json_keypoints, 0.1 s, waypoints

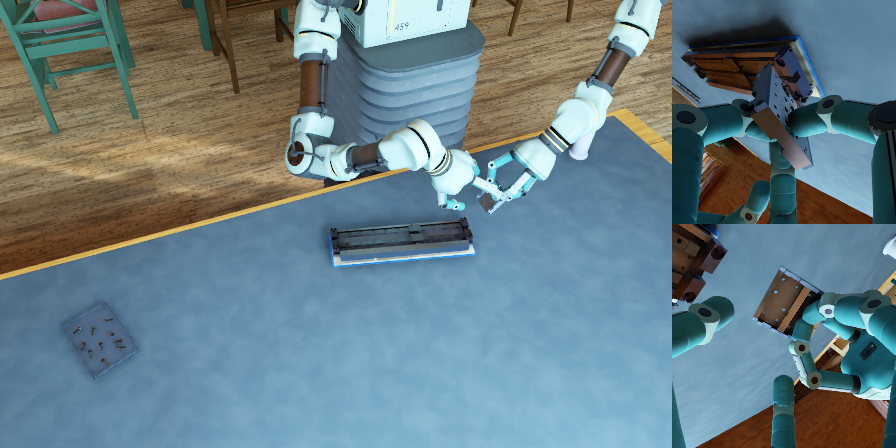R 491 -35 129, 0 69 -73, -1 73 69, 77, tips 0 -46 146, 40 23 146, -40 23 146. L 491 19 95, -1 -69 -72, 12 71 -69, 2, tips 0 11 130, 6 -5 129, -6 -5 129. Base. Camera 1216 -636 986, -63 24 -73, 36 93 0
{"right": {"points": [490.4, -117.1, 216.1, 491.1, -70.0, 95.6, 490.6, 0.4, 161.9], "thumb": [0.0, -46.2, 146.3], "index": [40.0, 23.2, 146.1], "middle": [-40.5, 22.9, 146.3]}, "left": {"points": [491.3, 102.0, 181.8, 491.9, 26.5, 87.9, 489.2, 11.0, 102.9], "thumb": [0.0, 11.3, 130.5], "index": [5.7, -4.7, 129.1], "middle": [-6.3, -4.7, 128.8]}, "base": [0.0, 0.0, 0.000]}

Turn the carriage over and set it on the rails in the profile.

{"right": {"points": [490.7, -116.9, 216.3, 491.2, -70.1, 95.5, 490.1, 0.7, 162.2], "thumb": [0.0, -46.6, 146.3], "index": [40.5, 23.4, 146.1], "middle": [-41.0, 23.1, 146.3]}, "left": {"points": [490.5, 98.5, 180.9, 496.4, 20.8, 89.1, 483.9, 9.6, 100.0], "thumb": [0.0, -0.6, 121.3], "index": [-4.2, 2.2, 120.0], "middle": [2.7, 6.3, 117.6]}, "base": [0.2, 0.4, 0.000]}
